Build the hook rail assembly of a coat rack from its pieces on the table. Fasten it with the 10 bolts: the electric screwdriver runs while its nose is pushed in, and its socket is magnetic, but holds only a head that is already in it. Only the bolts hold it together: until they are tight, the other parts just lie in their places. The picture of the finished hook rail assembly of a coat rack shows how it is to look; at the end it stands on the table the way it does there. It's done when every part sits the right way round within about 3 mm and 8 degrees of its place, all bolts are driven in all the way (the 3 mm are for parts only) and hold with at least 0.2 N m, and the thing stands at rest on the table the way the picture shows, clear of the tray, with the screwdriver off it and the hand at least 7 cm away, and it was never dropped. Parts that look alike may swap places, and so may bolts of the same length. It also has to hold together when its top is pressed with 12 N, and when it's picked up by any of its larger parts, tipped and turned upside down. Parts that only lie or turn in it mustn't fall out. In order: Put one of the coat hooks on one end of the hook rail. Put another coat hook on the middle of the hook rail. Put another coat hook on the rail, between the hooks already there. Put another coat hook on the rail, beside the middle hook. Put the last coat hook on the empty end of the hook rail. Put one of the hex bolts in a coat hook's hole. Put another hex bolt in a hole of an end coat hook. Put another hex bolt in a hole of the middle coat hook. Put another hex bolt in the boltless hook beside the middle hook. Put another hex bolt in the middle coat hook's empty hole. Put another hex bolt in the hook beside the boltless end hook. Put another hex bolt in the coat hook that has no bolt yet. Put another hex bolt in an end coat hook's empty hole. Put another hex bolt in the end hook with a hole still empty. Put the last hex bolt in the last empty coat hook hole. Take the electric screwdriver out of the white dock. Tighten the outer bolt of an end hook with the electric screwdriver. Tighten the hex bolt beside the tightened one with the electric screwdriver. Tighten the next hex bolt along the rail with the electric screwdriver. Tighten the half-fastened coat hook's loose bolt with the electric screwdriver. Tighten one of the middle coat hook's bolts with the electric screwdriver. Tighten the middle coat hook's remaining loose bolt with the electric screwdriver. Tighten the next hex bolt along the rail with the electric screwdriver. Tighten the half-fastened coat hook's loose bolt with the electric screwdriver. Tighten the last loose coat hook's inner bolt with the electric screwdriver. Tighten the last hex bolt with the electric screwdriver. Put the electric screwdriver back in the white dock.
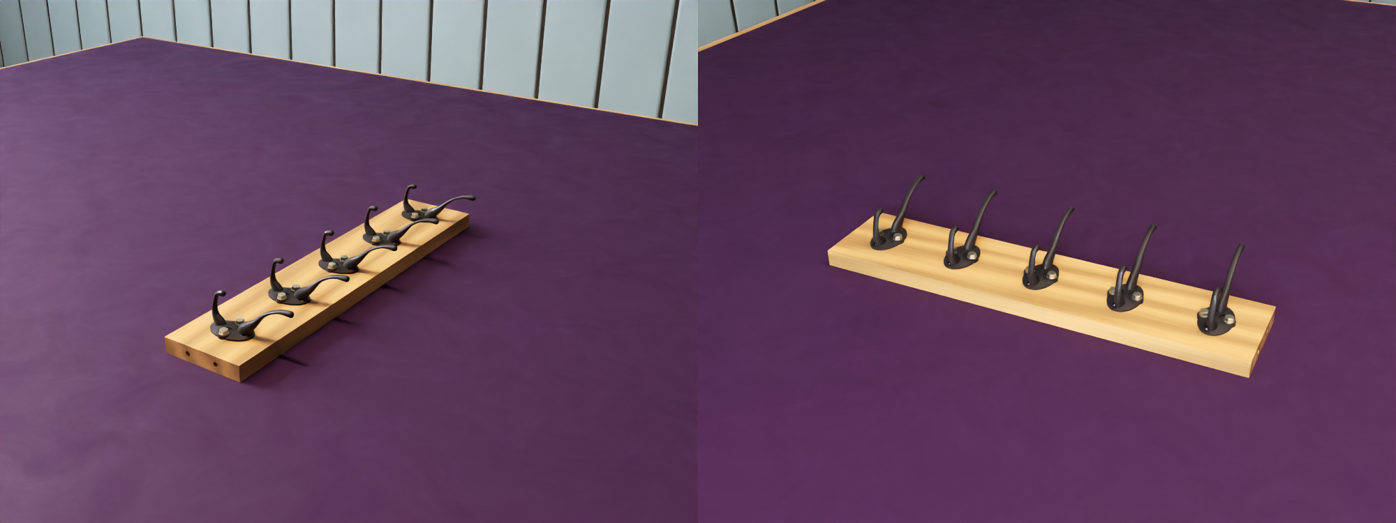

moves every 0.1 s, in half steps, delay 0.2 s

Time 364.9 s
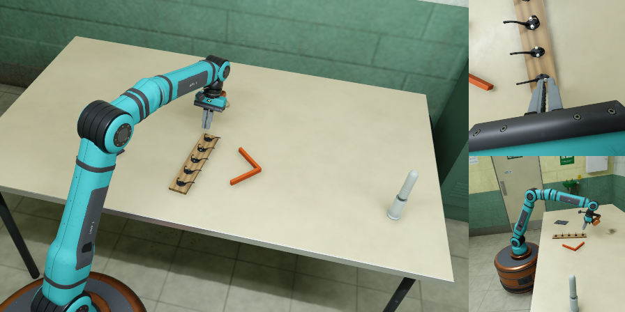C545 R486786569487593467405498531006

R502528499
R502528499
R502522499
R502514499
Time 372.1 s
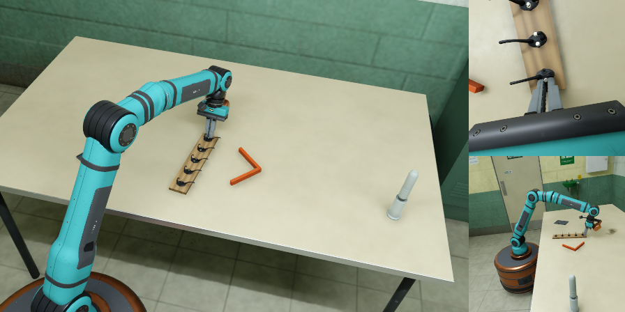C545 R488798570489594467406500533006

hold
hold
R499496498
R500492500
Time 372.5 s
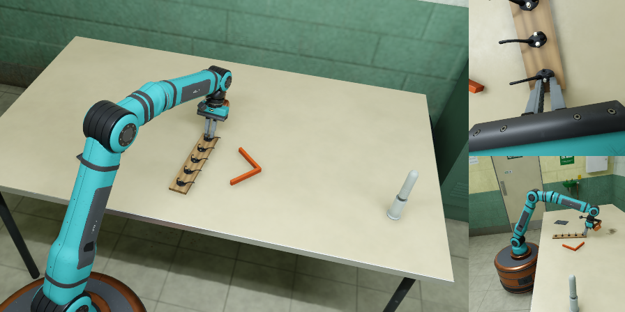C545 R488798570489594467406500533012

R501488502
R501484504
R501482504
R501482504
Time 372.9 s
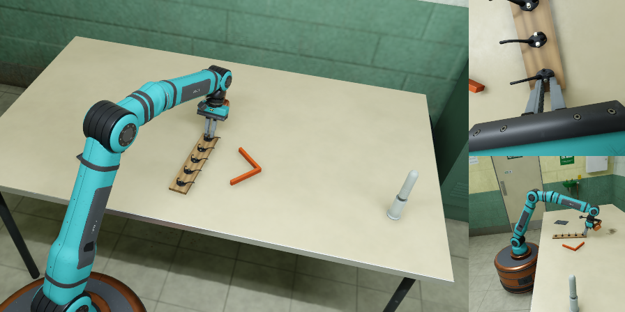C545 R488797570489594467406500533012

R501484504
R503486501
hold
hold
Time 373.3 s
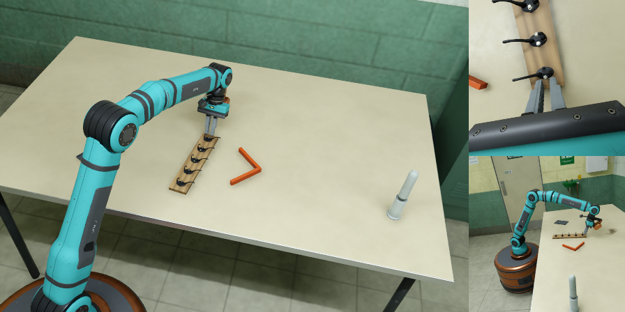C545 R488795571489594467406500533012

R500496500
hold
hold
hold
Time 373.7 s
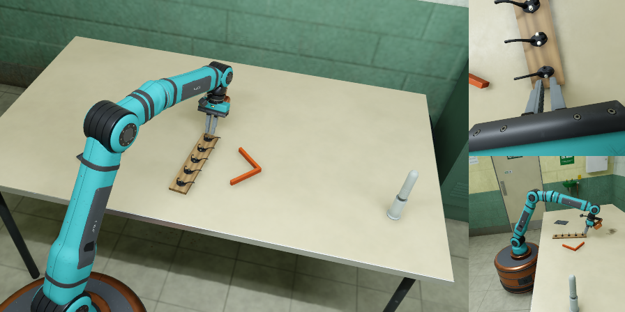C545 R489794571489594467406500533012

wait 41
R499496498
R499484498
R499470498
R499454498
R499446498
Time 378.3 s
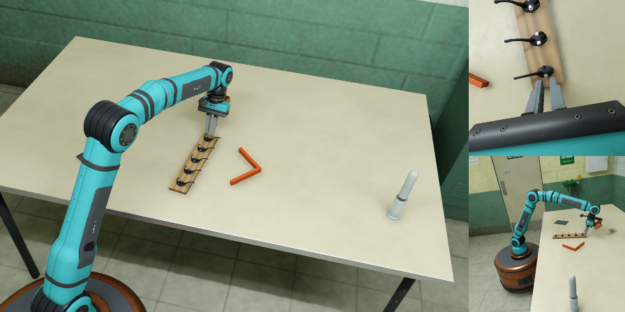C545 R489794571489594467406500533012

R499450496
R499462496
R499476498
hold
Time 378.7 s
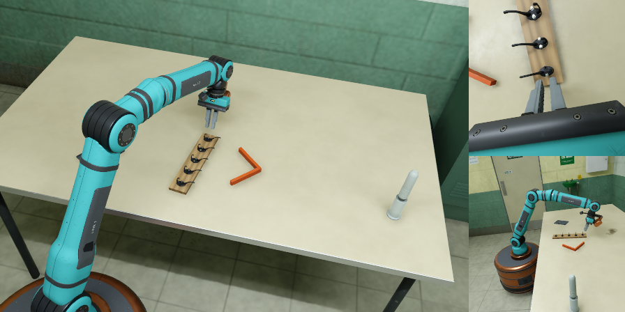C545 R489787571489594467406500533012

R499494498
hold
hold
hold
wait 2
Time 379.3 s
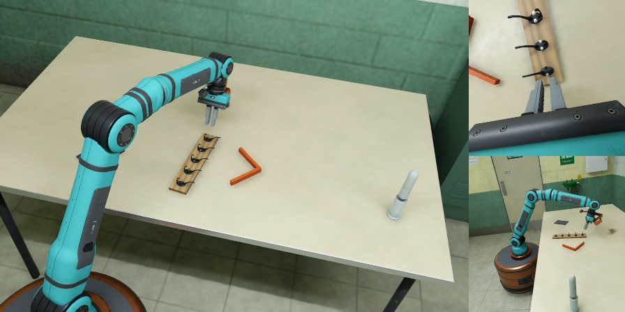C545 R489784571489594467406500533012

hold
B499503500
B496511500
B492523500
B487535500
B484546500
B481554500
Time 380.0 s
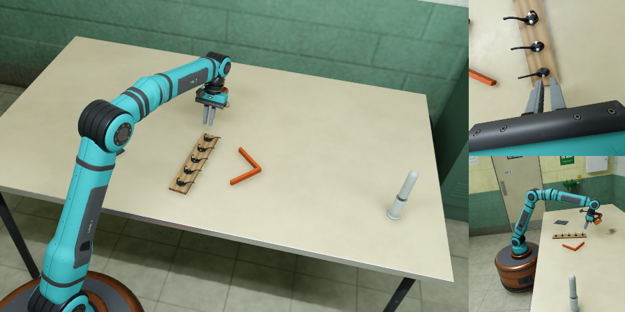C545 R485784572488594467406500533012

B479560500
B477563500
B477564500
B478562500
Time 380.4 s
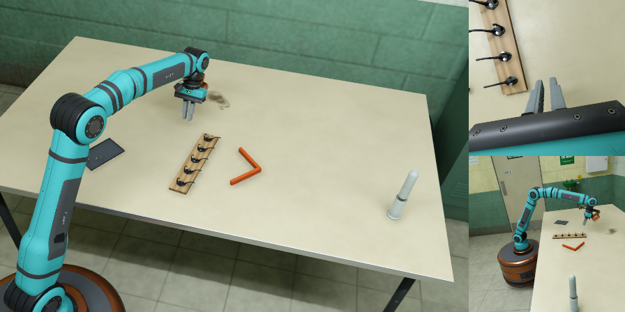C545 R463784579489594467406500533012

B480557500
B482550500
B486540500
B490529500
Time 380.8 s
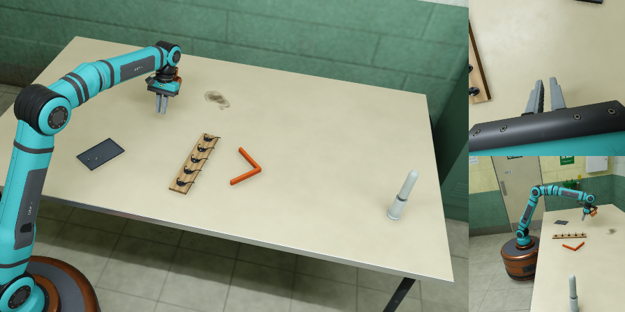C545 R437784587489594467406500533012

B494517500
hold
hold
hold
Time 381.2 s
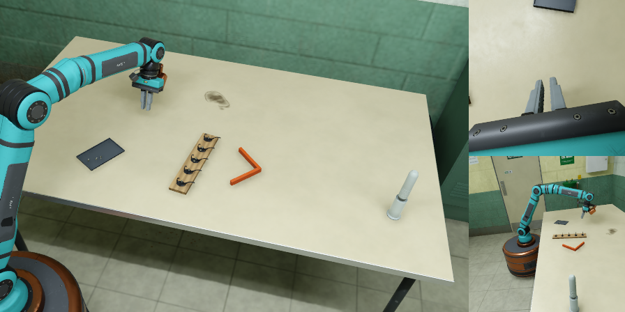C545 R424784591489594467406500533012

hold
hold
hold
hold
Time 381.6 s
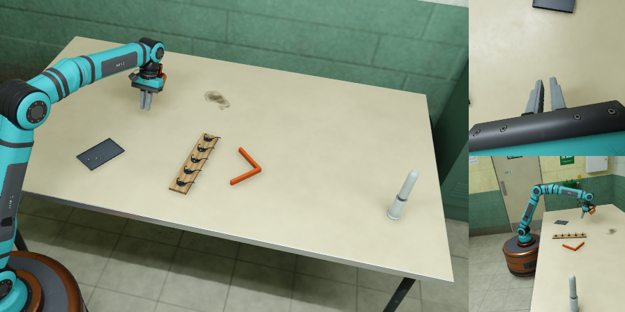C545 R424784591489594467406500533012

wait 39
R499498498500500500503
R495498491503498501500
R487500481504496505495
R475500465510492511500
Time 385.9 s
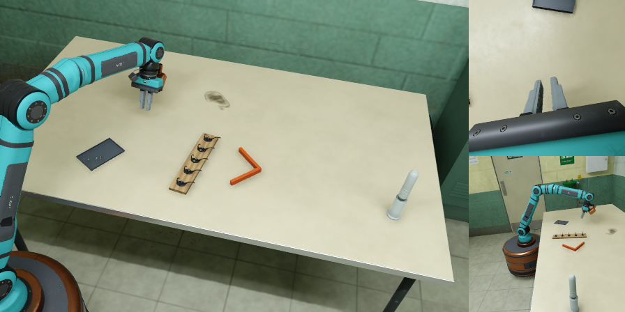C545 R424784591489594467406500533015

R462504452520488521500
R454506440531482528500
R446508429541476535500
R444510422550474537500
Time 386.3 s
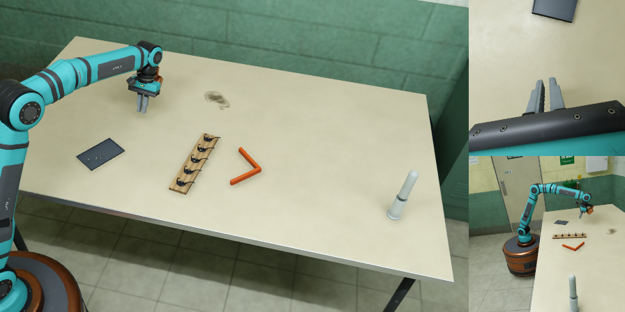C545 R420785585484595472404492528010

R446510421559474537500
R448510420563478533500
R449508422568480527500
R448508424570486519500
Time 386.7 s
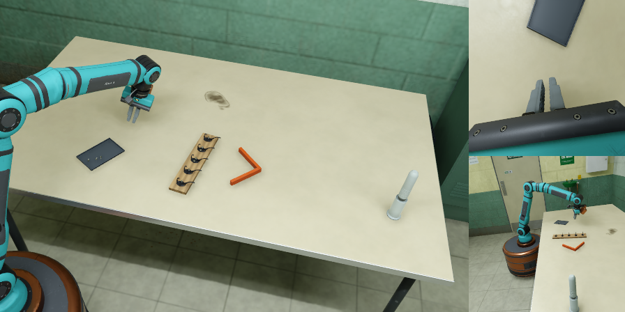C545 R412787574467594494406468509010

R445508423572490511500
R446508423572494504500
R446508424571498496500
R446510424567502489500
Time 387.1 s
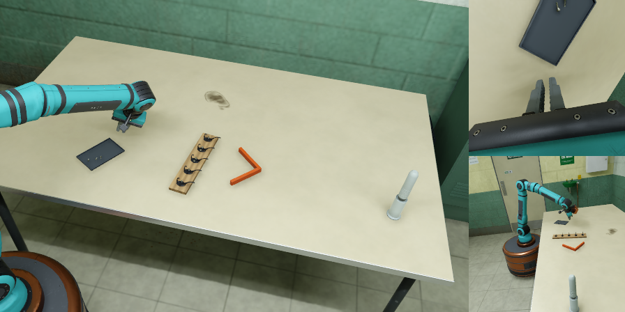C545 R404789562457586526410459487010

R443512422563506481500
R440512419560510476500
R438512415553512471500
R438514416545514471500
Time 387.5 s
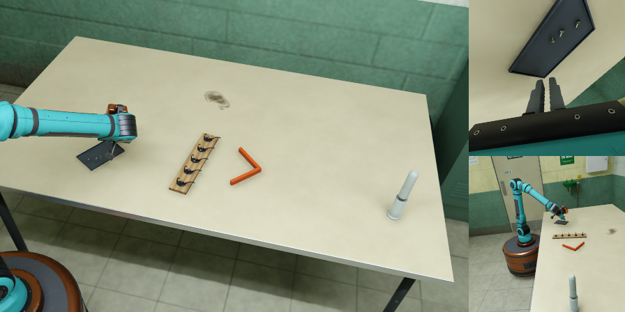C545 R395790550462574556408472474010

R443514420537514471500
R448512429527512476500
R456510438519508480500
R466506453511506488500
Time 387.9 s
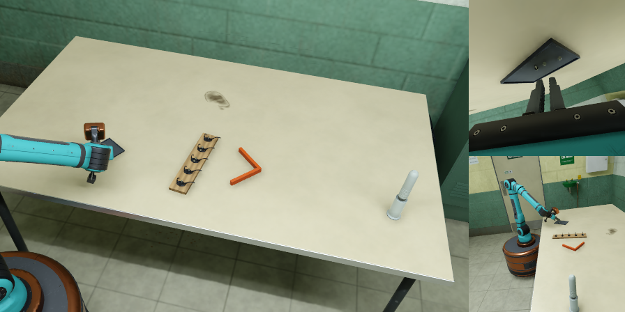C545 R386793537477561576403493477010

R476504468
R486500481
hold
hold
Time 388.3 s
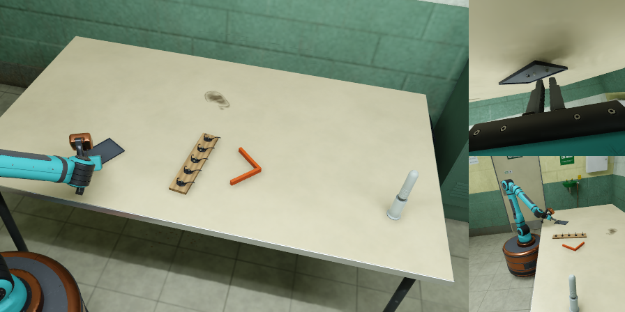C545 R381794530484558580402501480010

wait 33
R498500500
R497500504
R496502507
R495504513502498498500
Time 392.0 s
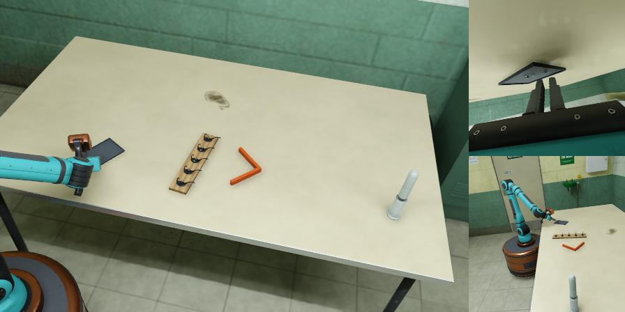C545 R380794529484558580402501480010

R496508520
R495510525
R495512525500498500500
R495514522
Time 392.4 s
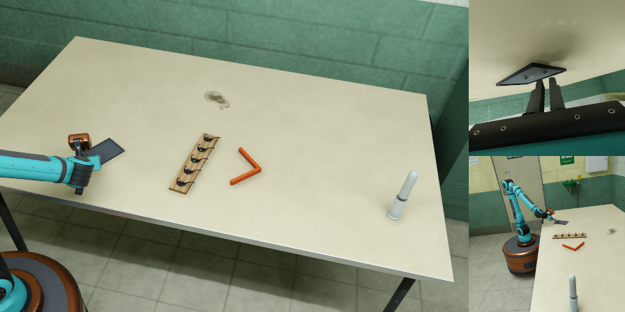C545 R380795532484557580402502479010

R495514513500498500500
R496512507
R498510502
R498508500
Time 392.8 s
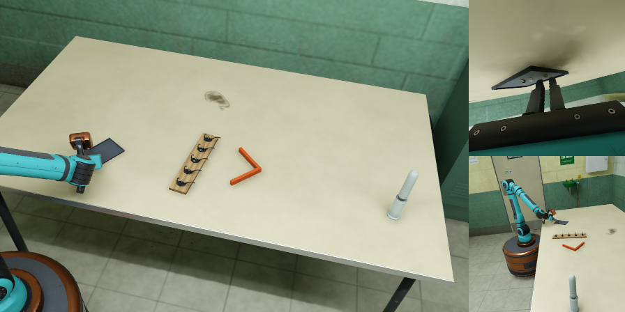C545 R379797535483557580402502478010

hold
hold
hold
R498498498500500500497
